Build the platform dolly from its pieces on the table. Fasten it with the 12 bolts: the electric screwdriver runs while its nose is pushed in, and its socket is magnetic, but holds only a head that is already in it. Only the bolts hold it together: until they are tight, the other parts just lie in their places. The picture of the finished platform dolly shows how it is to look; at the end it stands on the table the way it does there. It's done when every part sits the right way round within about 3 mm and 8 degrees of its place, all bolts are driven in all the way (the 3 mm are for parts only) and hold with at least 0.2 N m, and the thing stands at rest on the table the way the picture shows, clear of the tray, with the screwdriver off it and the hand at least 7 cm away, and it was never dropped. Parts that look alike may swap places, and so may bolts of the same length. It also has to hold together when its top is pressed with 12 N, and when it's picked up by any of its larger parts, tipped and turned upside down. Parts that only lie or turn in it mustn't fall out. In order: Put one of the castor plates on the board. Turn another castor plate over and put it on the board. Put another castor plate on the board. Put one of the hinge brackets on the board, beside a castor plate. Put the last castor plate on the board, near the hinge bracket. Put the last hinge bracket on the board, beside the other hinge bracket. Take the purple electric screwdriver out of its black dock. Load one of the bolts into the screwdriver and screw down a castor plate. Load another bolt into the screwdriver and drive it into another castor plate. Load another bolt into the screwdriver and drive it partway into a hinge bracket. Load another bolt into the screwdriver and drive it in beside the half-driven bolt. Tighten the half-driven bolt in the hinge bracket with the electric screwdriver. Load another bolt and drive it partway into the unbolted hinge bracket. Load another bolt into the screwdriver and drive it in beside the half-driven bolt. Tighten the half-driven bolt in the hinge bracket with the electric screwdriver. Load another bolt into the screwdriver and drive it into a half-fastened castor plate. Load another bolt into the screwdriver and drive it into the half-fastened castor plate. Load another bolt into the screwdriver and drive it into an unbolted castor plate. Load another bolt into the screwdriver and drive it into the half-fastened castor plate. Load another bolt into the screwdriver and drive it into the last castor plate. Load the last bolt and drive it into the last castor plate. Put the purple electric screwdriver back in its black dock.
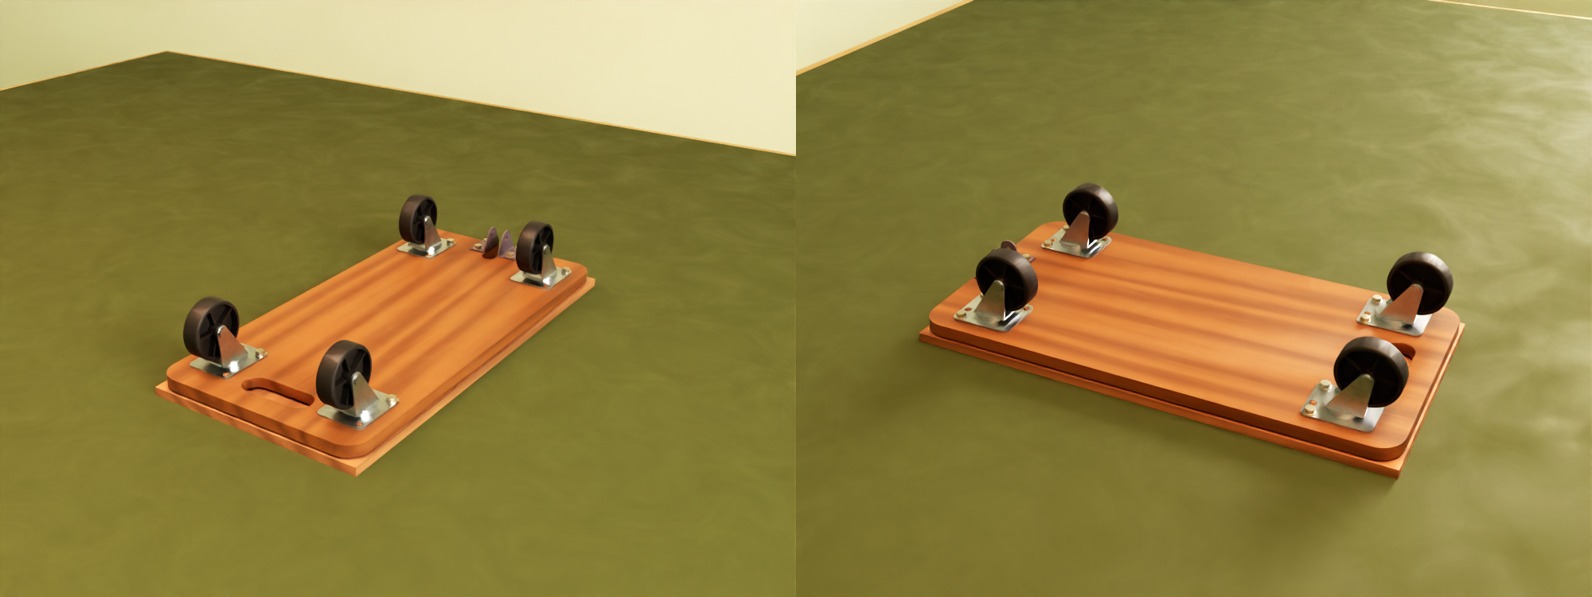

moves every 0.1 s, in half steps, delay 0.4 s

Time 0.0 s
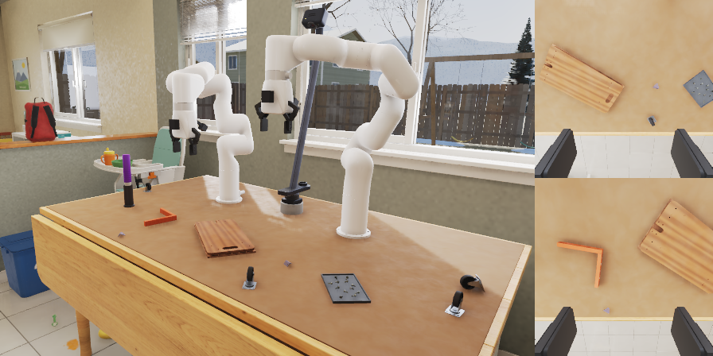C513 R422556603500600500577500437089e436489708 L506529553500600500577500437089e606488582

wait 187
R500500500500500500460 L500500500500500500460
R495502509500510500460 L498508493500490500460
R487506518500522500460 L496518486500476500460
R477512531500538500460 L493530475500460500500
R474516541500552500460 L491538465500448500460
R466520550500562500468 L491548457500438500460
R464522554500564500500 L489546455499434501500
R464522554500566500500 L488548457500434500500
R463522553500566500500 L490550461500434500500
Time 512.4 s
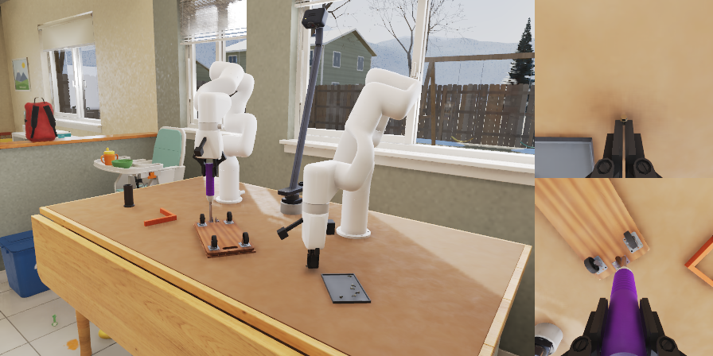C513 R446573596501600500403501524031e465485698 L535620506500600500492500600002e593490558

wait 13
L500498500
R494498500499500499500 L499492499
R487500502498500496500 L499484499
R471502506497500489500 L499478501
R457504509495500485500 L499474501
R451506512495502482500 L500472500500502500500
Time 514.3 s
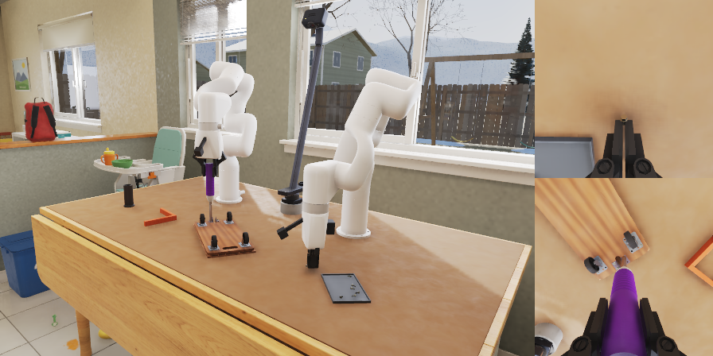C513 R446573596501600500403501524031e465485698 L535619506500600500492500600002e593490559

R454506512493500480500 L500468497
R454508512493500478500 L499468501500500503500
R454508512495502479500 L497468503500500503500
R454512512495502479500 L497464506502502504500
R455514511495500479500 L493454507500504506500
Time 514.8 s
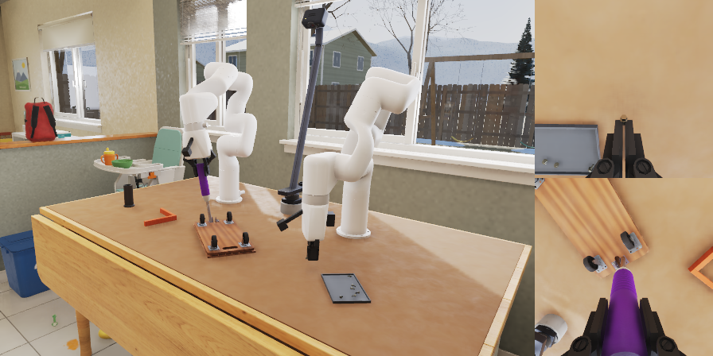C513 R436574599520598495405521523031e462485697 L535612506500600499492501600002e595488564

R459516509495500479500 L495448506500504506500
R465516509496500480500 L493444507500504506500
R482504502496500486500 L493446507502504507500
R493492502497500489500 L493446507500504508500
R500476500 L493448510500506508500
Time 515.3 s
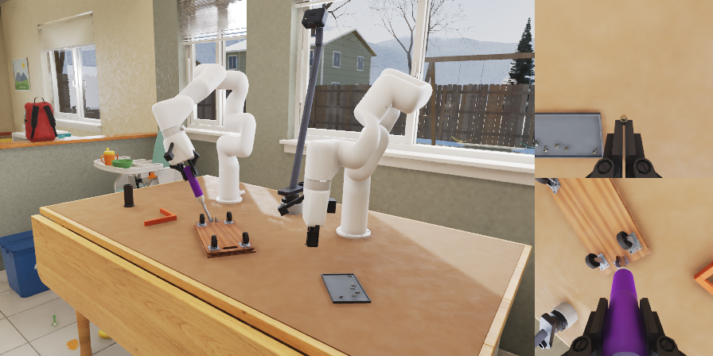C513 R425577601543590489413544522031e455484691 L534601507495600499494501600002e609491568

R497468500 L492448512500506508500
R496452499 L490454518501506511500e536522514
R494440500 L487460520502508515500
R502432489500500497500 L487476520502510515500
R518432471 L484486518502510518500
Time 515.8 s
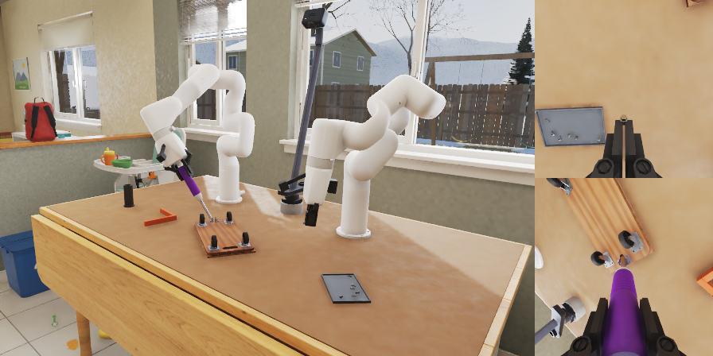C513 R422574602550586487417551521031e453484689 L532586510487599499499501600002e622497572

R545456444498500496500 L484496521502510518500
R566482425500500494500 L485500519502510518500
R575494417500500494500 L487502520501510520500
R571492419497500494500 L487504518501510520500
R570492423497500494500 L485518519502508518500
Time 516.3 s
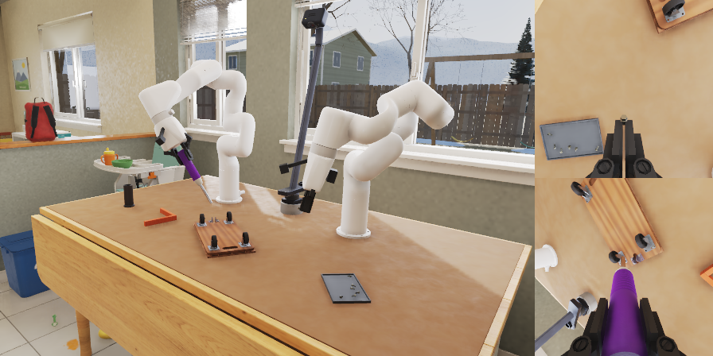C513 R426559596551585487417552521031e454484690 L528579515472596502507500600002e632504574

R573496423498500493500 L484532521504508517500
R577494418497500494500 L487544518504508514500e505510491
R573496420497502494500 L489548512502506513500
R574498419497502494500 L491552510501506511500
R573504420498500493500 L492552509500504508500
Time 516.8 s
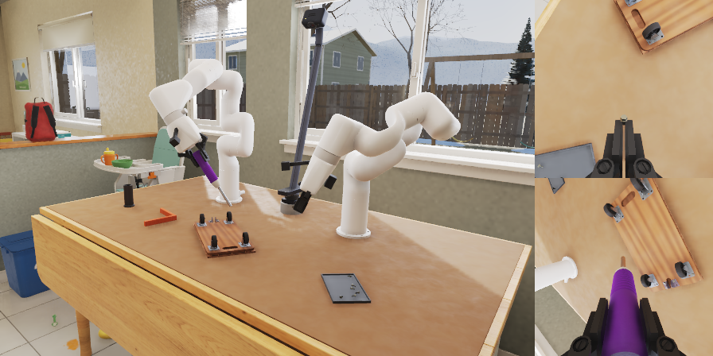C513 R446557573555582487420557520031e451485679 L524584521456590507516500599002e639512572

R570512423498500493500 L493548507500504508500
R564518423497502494500 L496546510500504508500
R560520433497500494500 L496540507502502507500
R554518441497500494500 L495536509500502506500
R535512459 L492522506500502506500
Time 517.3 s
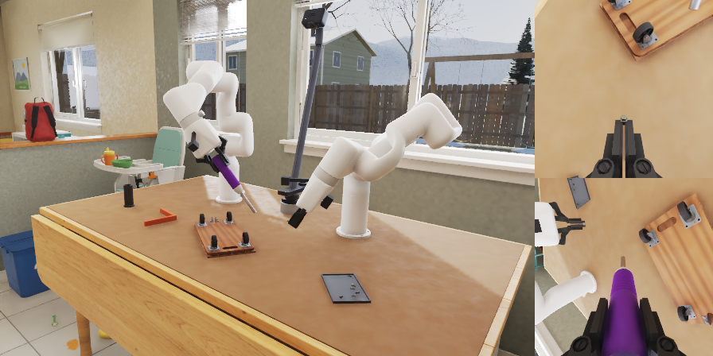C513 R466559552559579486423561520031e448489664 L522597523449585511522500598002e638512567

R521502473 L488512508
R509496481 L486500506
R508494485 L487490505
R508496488 L489488503
R507496490 L490490502
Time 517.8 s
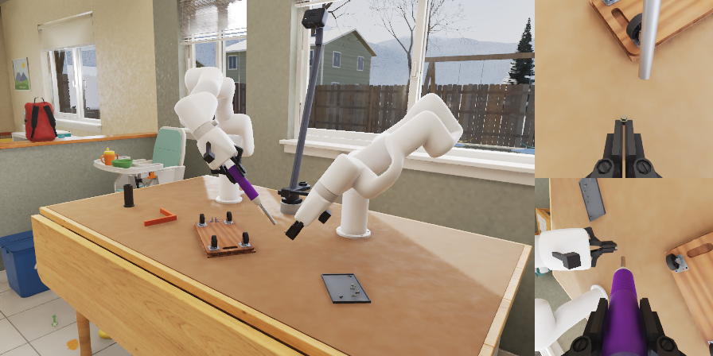C513 R478563538561578485425563519031e447494652 L519605525444582513524500597002e636512561

R504498496500500497500 L496494502
hold
hold
R500498500
hold
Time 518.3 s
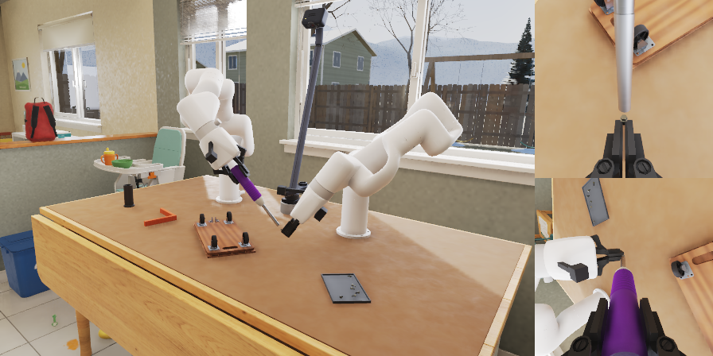C513 R481562535562577485425564519031e447496650 L517603526445582513524500597002e635512561

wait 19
L499498501
L497492503
L497488503
L497488503
L496490502
L494494500
L494496497
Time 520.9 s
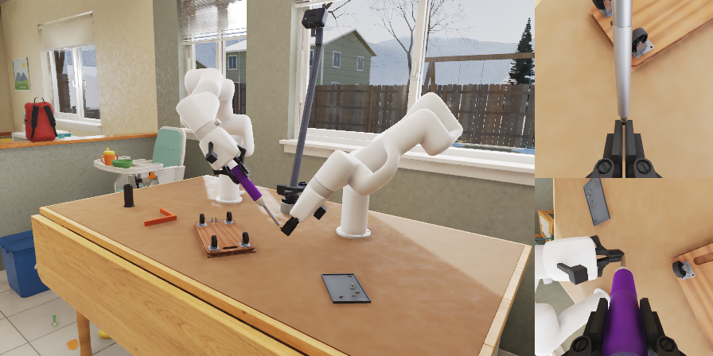C513 R480562535562577485425564519031e447496650 L517601527445582513524501597002e635512561

hold
hold
L497498500
hold
hold
